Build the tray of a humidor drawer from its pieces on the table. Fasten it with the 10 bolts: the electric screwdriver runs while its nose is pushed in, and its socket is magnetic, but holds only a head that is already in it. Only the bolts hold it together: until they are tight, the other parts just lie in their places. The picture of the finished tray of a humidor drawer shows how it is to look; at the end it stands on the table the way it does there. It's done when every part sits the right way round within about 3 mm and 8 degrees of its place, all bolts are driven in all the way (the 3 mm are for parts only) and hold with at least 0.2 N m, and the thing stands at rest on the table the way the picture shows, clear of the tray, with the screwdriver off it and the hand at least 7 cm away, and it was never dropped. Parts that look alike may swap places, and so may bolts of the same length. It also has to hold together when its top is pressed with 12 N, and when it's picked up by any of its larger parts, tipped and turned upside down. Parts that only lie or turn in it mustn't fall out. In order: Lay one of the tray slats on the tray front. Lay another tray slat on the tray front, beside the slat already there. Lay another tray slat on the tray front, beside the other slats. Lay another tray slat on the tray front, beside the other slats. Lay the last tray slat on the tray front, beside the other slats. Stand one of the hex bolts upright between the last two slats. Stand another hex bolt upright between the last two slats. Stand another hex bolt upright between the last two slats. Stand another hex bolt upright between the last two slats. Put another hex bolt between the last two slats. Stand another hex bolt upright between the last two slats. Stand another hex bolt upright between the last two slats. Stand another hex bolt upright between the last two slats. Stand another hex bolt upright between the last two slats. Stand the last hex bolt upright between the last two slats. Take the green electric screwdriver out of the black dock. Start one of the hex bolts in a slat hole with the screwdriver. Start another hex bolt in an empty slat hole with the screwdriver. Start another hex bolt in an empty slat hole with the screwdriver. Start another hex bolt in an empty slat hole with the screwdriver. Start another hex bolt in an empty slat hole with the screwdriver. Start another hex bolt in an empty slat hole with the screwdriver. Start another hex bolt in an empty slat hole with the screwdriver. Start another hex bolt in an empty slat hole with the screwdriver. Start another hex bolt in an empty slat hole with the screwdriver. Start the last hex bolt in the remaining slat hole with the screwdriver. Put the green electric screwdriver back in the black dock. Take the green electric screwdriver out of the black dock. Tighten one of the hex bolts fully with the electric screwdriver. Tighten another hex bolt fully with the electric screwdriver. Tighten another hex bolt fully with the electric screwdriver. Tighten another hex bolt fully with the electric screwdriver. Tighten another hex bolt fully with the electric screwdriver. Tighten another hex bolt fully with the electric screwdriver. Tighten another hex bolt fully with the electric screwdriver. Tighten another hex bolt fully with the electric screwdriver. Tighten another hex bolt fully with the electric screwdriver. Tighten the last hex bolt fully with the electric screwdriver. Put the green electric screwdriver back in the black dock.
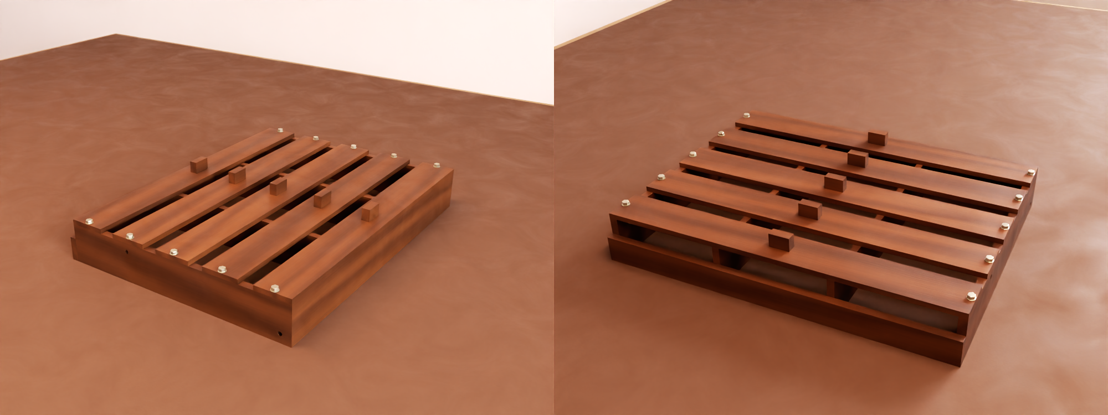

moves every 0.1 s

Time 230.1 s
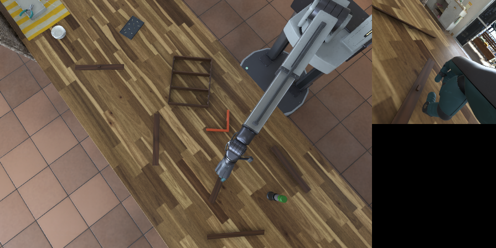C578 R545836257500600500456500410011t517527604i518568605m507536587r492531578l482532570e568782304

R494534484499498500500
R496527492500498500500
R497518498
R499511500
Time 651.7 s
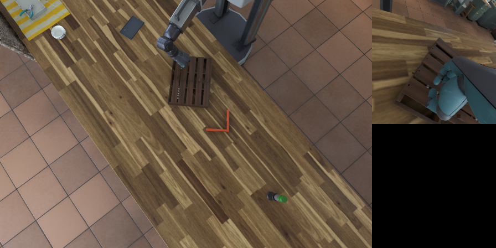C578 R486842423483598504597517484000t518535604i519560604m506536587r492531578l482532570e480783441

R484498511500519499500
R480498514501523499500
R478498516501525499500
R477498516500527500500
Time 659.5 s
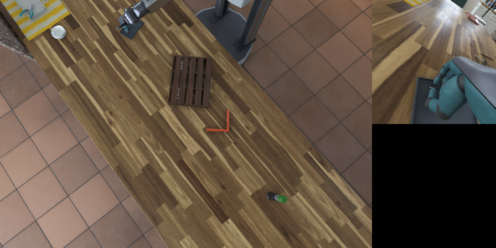C578 R395856486491598484445509583000t518535604i519560604m506536587r492531578l482532570e438797483

hold
hold
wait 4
R499501500
R499502500
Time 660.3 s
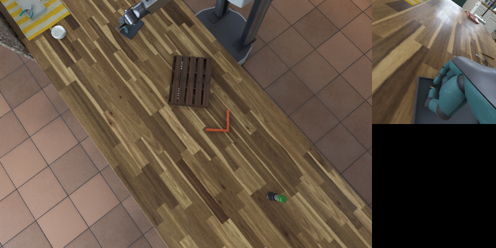C578 R394857486491598484446509583000t518535604i519560604m506536587r492531578l482532570e438798483

R500503500
R500503500
hold
R499502500
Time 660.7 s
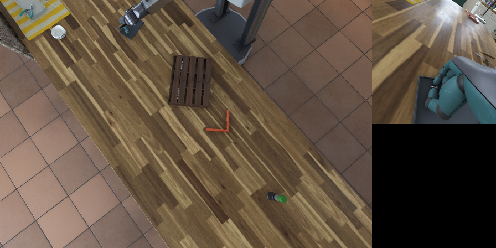C578 R394857486491598484446509583000t518535604i519560604m506536587r492531578l482532570e438799483

R499503500t500501500
R500503499t500503499i500498499m500500499r500500499l500500499
R500503499t500505498i500496499m500498496r500499496l501499496
Rm500498496
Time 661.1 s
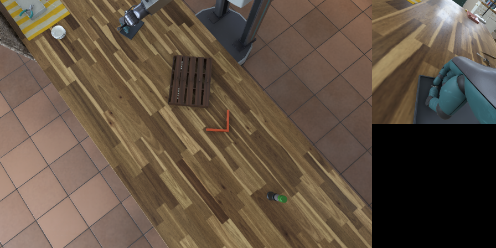C578 R394858485491598484446509583000t518538602i519557602m507535585r492531576l482532568e438799483

Rm500498496r500499496l502499496
Rt500503499i500498499m500498496r500499496l501500496
R499502500i500498500m500498496r500499496l501500496
Rt500502500m500499496r500499496l501499496
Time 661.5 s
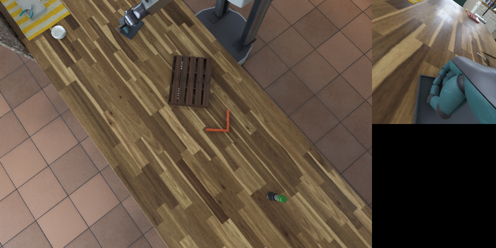C578 R394858485491598484446509583000t518541601i520554601m507533580r492529571l483531563e438799483

Rt500501501m500499496r500499496l501500496
R499502500r500500496l500500498
Rt500500502i500500501m500501498l500500501
Rm500501501r500501501l500500504
R499503500t500502501i500499500m500501502
Rt500502500i500498499m500501500r500500499l500500502
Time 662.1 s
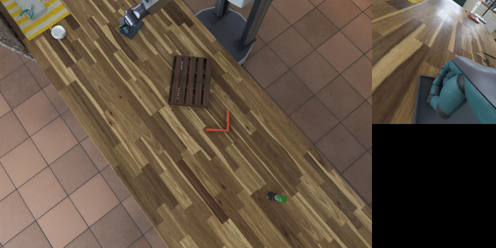C578 R394858485491598484446509583000t517542602i520554602m507533577r492530570l483531562e438799483

Rm500500498r500500497l500500499
Rt501502500
Rr500500497
Rm500500499
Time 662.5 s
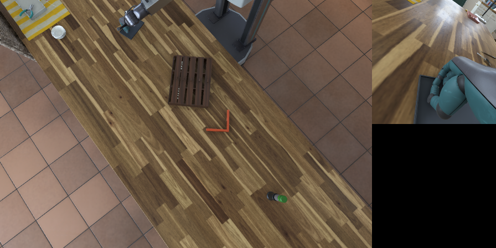C578 R394858485491598484446509583000t517542602i520553601m507533576r492530568l483531561e438799483

hold
hold
R499502500m500500499r500500498
R499501500r500500497l501500500
R499499500i500499500
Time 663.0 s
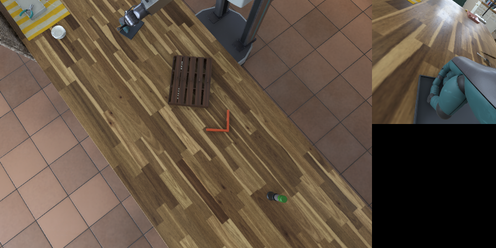C578 R394858485491598484446509583000t518542602i520553601m507533574r492530567l483531560e438799483

R499497500
R499494500r499500499
R499492501m500500501l500500502
R500492501r499500500
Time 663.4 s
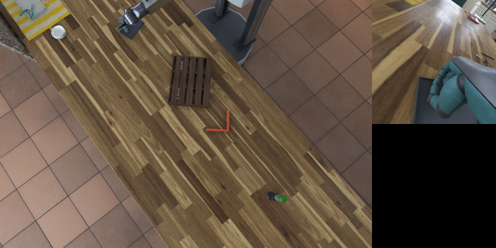C578 R394856486491598484446509583000t518542602i520554602m507533574r492529567l483531560e438797483

R500495500
Rm500500501
hold
Rm500500501r500501500l501500502
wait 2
Rr500500499
hold
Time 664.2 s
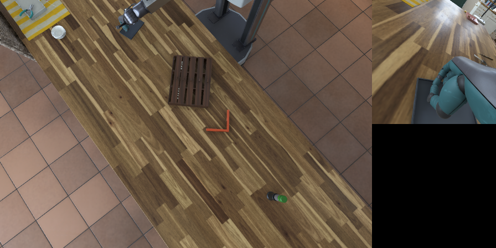C578 R394855486491598484446509583000t518542602i520554602m507533576r492530569l483531562e438796483

R501500499
R504499496500498500500
R508497492500497499500
R513495488500496499500m500500501
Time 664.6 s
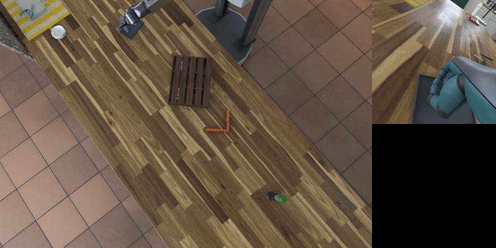C578 R397854483492598484443509582000t518542602i520554602m507533576r492530569l483531562e440796482

R517493484500495499500
R522491480500494499500
R526489477500493498500t499501500
R531488474500491498500
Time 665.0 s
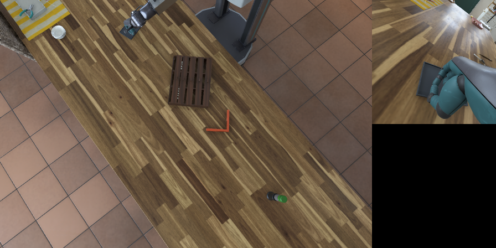C578 R407849474495599483436510576000t518542603i520554602m507533577r492530569l483531562e449792477

R534488471500490498500
R537488469500489498500
R538488468500489497500
R538489468500489497500
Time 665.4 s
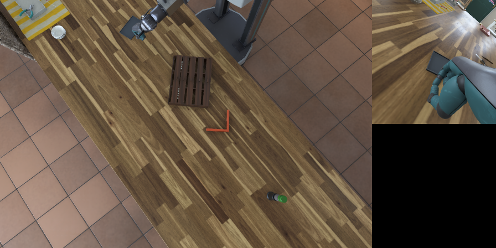C578 R424844461500599484425511565000t517542603i520554602m507533577r492530569l483531562e464786470

R536490468500489497500
R536491468501488497500
R536491467501488498500
R537492467500489498500
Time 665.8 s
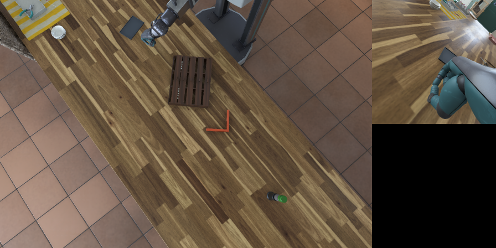C578 R440840447505599486415512552000t517542603i520554602m507533577r492530569l483531562e477782462

R537494467500489497500
R537496466500488497500
R537497464501488497500
R538497465501488498500
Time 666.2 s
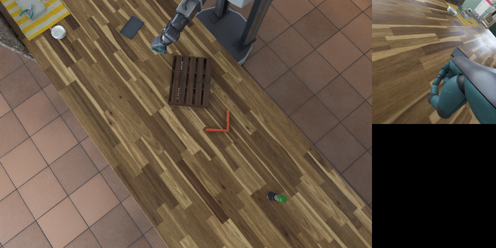C578 R457838433511599489408514537000t517542603i520554602m507533577r492530569l483531562e490780453

R538497466501488498500t501502499
R537498466501489497500
R536500466501489497500
R534500467500489498500
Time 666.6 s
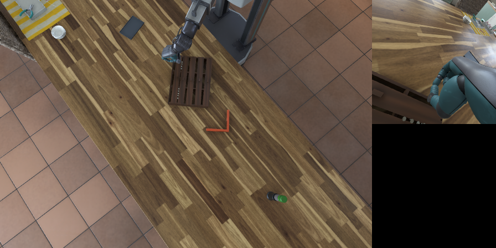C578 R473838418514599493404516521000t518543603i520554602m507533577r492530569l483531562e502779443

R531501471500490498500
R527502475501491498500
R523505479501493498500i500499500
R516509486500495499500
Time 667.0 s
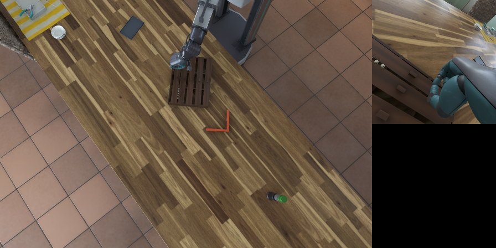C578 R485839408517599497402517510000t518543603i520554603m507533577r492530569l483531562e511780434

R509513493
R503512497
R500509500
hold
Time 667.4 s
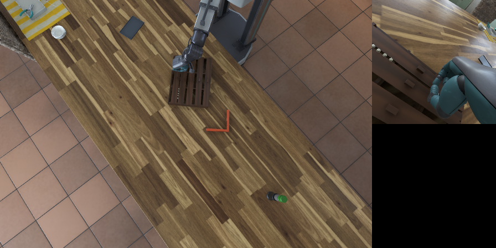C578 R486844407517599496402517509000t518543603i520554603m507533577r492530569l483531562e514784433

hold
Rt500502499
R499500500
hold
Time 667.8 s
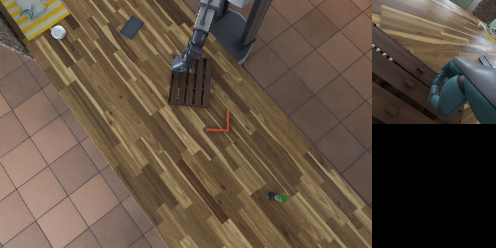C578 R486844407517598496402517509000t518543603i520554603m507533577r492530569l483531562e513784433

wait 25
R499501499t500502498i501498498
R498502496t500503498i501497498m500500498r500499497l501500499
R498504493m500500497r500499496l501500498
R499506493500500499500m500499496
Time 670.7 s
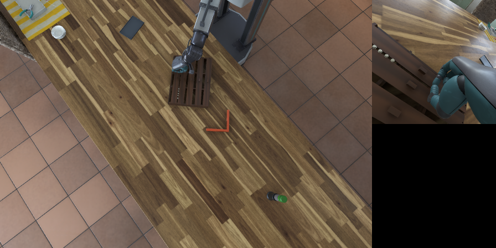C578 R486845406517598496402517509000t518543603i520554602m507533575r492529568l483530560e513785432

R499506496r500500496l501501499
R499505499m500500498l501501499
R499504500m500500498
R499503500
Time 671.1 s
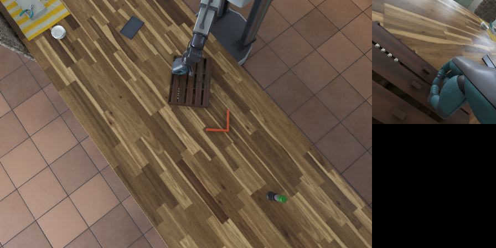C578 R486847405518598496402518509000t518543603i520554602m507533572r492529565l483531558e513786430

hold
hold
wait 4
R499499501
hold
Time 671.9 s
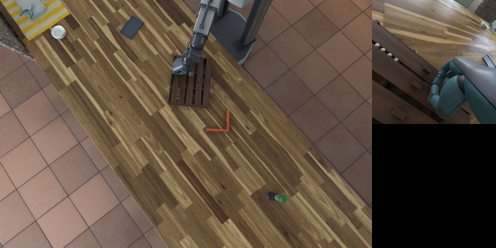C578 R486847405518598496402518509000t518543603i520554602m507532571r492529565l483531558e513787430

hold
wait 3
Ri500498499
Rt500501499i500499499r500500499
Rt500499500i500501500r500500501l501500500
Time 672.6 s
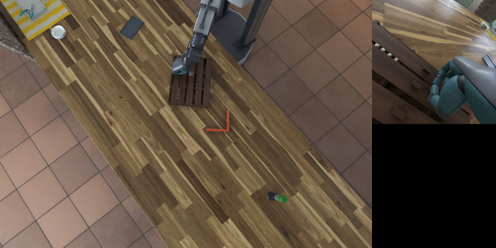C578 R486847405518598496402518509000t518543603i520554602m507532571r492529565l483531558e513787430

Rr499500500l499500500
Rt500499500r500500499l499500500
Rt500497500i500503501m500500503r500500502l500500502
Rt500497501i499503501m500502508r500500505l500501504
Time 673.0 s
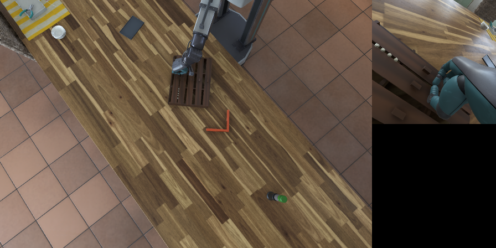C578 R486847405518598496402518509000t517541602i520556603m507532573r492529566l482531559e513787430

Rm499502511r500499506l500500508
Rt500498501m499503510r499500506l500500505
R499499500m499502507r499502507l500500506
R499497500i500501500m500501503l500500505
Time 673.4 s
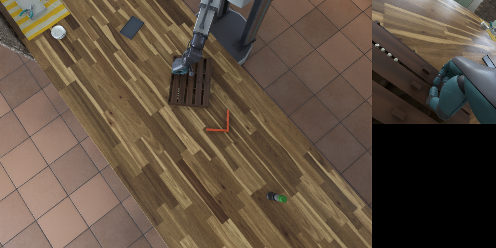C578 R486847405518598496402518509000t517539604i519558603m506535585r491530575l482531566e513786430

R500495501t500497501i499502501m500501503r500501503
R500493503t500499500i500501500r500501502l500501502
R500492505t500497500i499502500l500501502
R500491507i500502500
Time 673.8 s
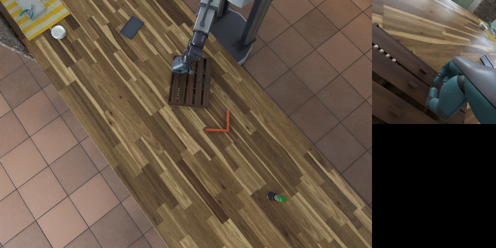C578 R487844406518598496402518509000t518536604i519560604m506536587r491531578l482532569e513784432

R500493507l500501502
R499495506
R499498504
hold
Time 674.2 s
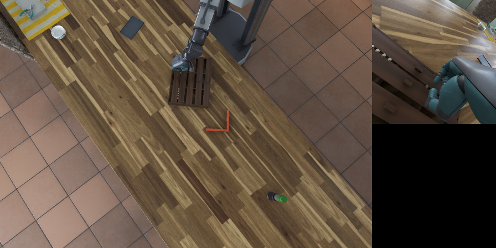C578 R487842408518598496402518509000t518535604i519561604m506536587r491532578l482532570e514782434

hold
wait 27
Rt500501500i500499500
R499499499500497500500
R498498498500494501500t500504499i500497499m500499497r500499497l501499498
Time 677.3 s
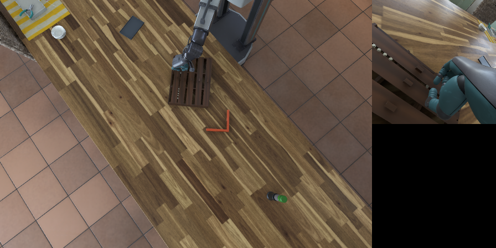C578 R487842408517598497402518506000t518536604i519560604m506536587r491532578l482532570e514782434

R496497497500490501500t500505498i500496498m500498496r500499496l501499496
R495497496500486501500m500498496r500499496l502499496
R495497496500481502500t500499501i500501501m500501502r500500502l500501502
R494497495500478503500r500501503l500501502
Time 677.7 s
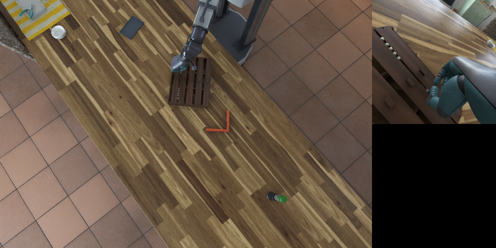C578 R485841406515599501403515483000t518539603i519558603m506535584r492531577l482532568e513781436

R493497494499476503500l500501502
R493497494499475502500l500500502
R493497495499475502500l500500502
R493498495498476503500
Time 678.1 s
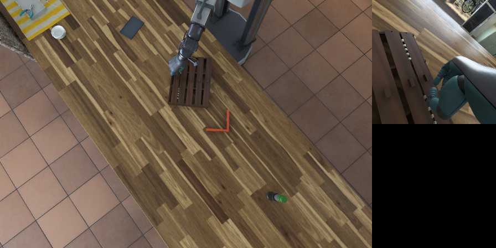C578 R482839404510599505415511449000t518537604i519559604m506536586r492532579l482532570e509781440

R493499494498476503500
R494499494498475502500
R493498494497475502500
R493498495497475502500
